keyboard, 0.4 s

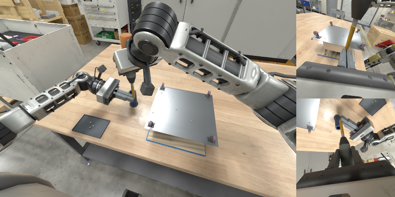R -58 218 340, -33 73 60, -87 0 -49, 34. L -69 354 343, 94 25 -23, -23 0 -97, 2. Base. Head 16 46. Camera 507, 0 72 70, 100 0 0

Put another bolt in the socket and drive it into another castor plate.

R> e11 x34 L> x2
